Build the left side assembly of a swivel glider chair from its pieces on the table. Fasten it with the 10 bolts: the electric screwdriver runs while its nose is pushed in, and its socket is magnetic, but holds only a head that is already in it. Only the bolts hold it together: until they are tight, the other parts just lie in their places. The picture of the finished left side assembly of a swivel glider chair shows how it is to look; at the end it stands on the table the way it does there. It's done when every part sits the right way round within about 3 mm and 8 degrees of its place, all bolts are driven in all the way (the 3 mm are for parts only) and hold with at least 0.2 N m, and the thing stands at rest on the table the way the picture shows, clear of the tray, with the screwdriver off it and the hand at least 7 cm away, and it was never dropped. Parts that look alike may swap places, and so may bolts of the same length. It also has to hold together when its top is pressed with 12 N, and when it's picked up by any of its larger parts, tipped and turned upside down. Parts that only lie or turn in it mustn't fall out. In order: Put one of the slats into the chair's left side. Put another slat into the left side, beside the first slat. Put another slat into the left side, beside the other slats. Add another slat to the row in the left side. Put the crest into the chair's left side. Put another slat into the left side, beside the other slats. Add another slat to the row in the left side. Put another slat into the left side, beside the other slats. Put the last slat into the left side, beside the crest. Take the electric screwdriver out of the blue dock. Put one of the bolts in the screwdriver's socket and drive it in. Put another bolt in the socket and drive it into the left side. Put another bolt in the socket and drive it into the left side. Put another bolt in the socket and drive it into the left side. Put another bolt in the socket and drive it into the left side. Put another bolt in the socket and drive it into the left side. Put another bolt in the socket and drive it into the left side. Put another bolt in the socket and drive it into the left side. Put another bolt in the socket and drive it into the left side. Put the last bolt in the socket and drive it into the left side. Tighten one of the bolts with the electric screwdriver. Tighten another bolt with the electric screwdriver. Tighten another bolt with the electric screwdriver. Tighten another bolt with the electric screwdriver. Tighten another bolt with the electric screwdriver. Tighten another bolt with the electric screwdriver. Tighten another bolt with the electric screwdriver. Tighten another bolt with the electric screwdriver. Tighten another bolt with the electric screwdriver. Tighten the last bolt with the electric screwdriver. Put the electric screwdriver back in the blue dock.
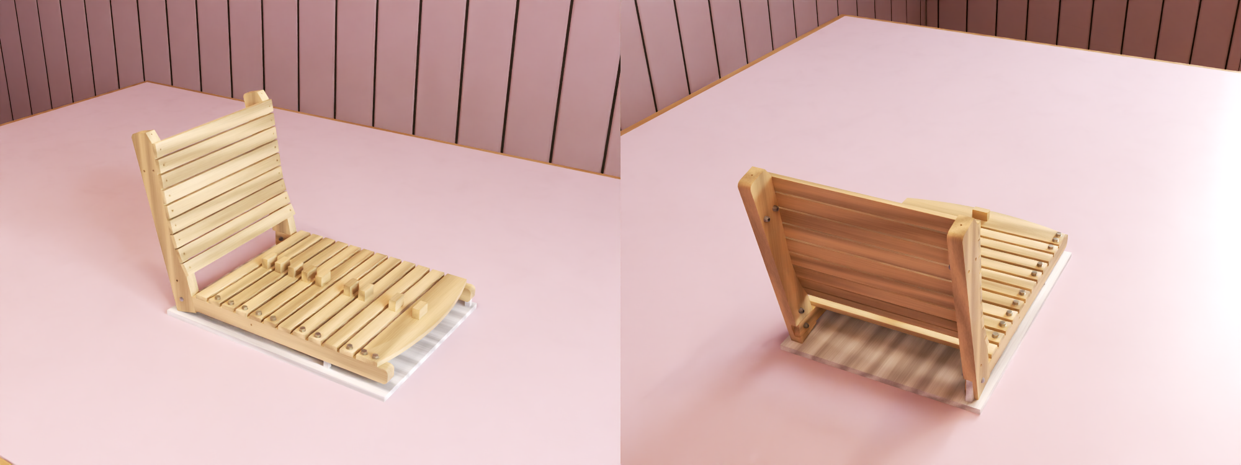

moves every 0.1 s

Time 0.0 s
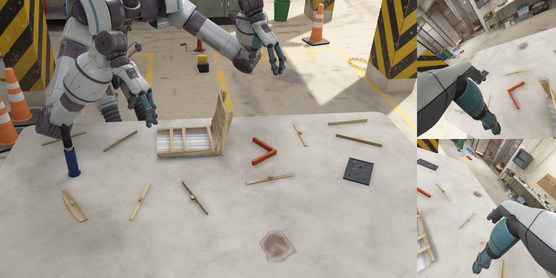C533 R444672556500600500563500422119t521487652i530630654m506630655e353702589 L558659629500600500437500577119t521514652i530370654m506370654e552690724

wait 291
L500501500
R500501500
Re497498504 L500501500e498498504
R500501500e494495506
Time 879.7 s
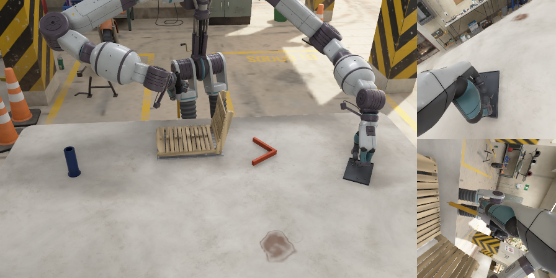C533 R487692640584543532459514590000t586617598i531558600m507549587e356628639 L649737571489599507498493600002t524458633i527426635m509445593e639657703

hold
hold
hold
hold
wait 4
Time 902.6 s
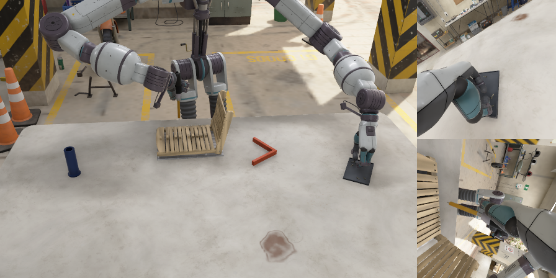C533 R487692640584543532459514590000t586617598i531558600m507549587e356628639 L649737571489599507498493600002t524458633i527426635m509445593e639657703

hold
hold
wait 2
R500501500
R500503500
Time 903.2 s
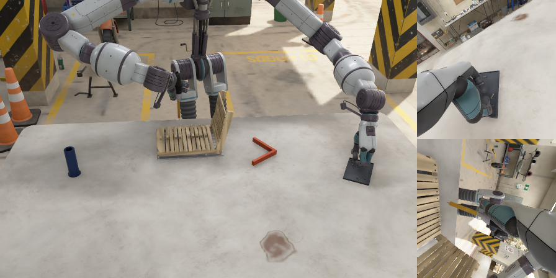C533 R487693640584543532459514590000t586617598i531558600m507549587e356629639 L649737571489599507498493600002t524458633i527426635m509445593e639657703

R500505500
R501506500
R501506500
R501506500
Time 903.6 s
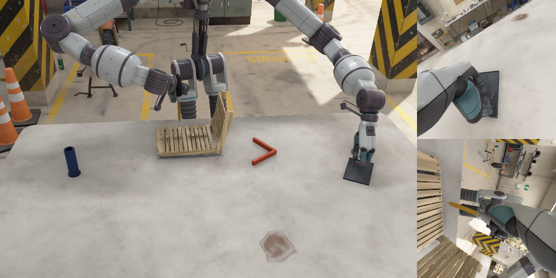C533 R487696640584543532459513590000t586617598i531558600m507549587e357631639 L649737571489599507498493600002t524458633i527426635m509445593e639657703

R501506499
R501506499
R500506500
R499506501
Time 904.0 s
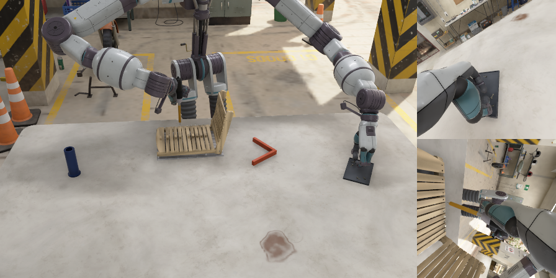C533 R487699640584543532459514590000t586617598i531558600m507549587e357633640 L649737571489599507498493600002t524458633i527426635m509445593e639657703

R499506500
R500506500
R500505500
hold
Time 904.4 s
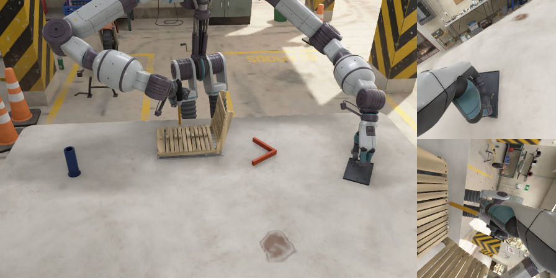C533 R487701640584543532459514590000t586617598i531558600m507549587e358634640 L649737571489599507498493600002t524458633i527426635m509445593e639657703

R500501500
hold
hold
hold
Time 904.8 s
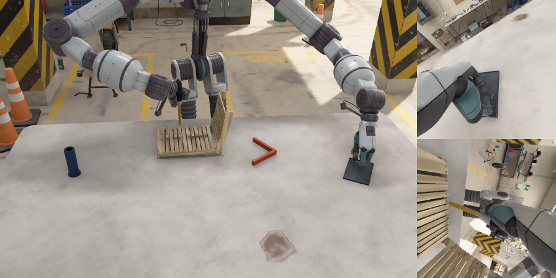C533 R487701640584543532459514590000t586617598i531558600m507549587e358634640 L649737571489599507498493600002t524458633i527426635m509445593e639657703

hold
R500501500
hold
hold
hold
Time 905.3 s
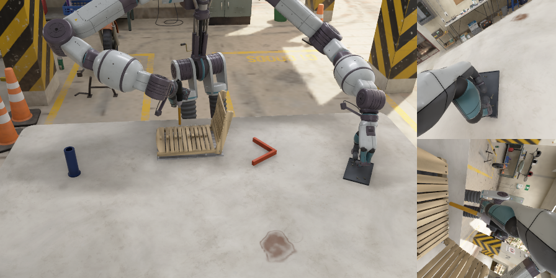C533 R487701640584544532459514590000t586617598i531558600m507549587e358634640 L649737571489599507498493600002t524458633i527426635m509445593e639657703

R499500499
hold
R500500499
R501500500
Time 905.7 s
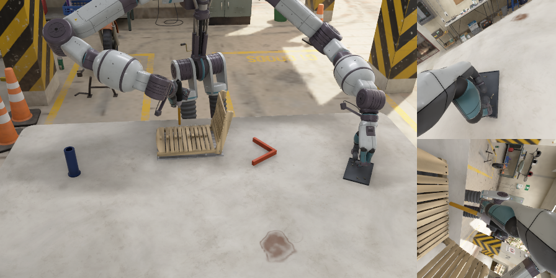C533 R487701640584544532459514590000t586617598i531558600m507549587e358634640 L649737571489599507498493600002t524458633i527426635m509445593e639657703

R501500501
hold
hold
R499501500
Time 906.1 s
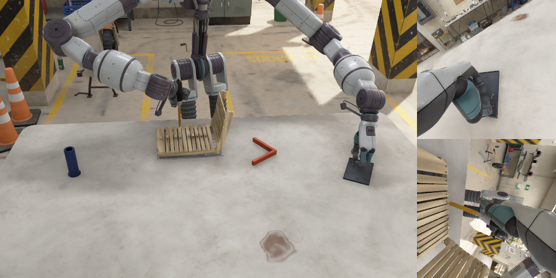C533 R487701640584544532459514590000t586617597i531558600m507549587e358635640 L649737571489599507498493600002t524458633i527426635m509445593e639657703

hold
hold
hold
hold
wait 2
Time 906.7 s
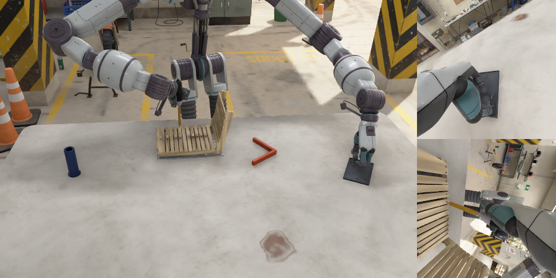C533 R487701640584544532458514590000t586617598i531558600m507549587e358634640 L649737571489599507498493600002t524458633i527426635m509445593e639657703

hold
hold
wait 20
R498499500
R498497500
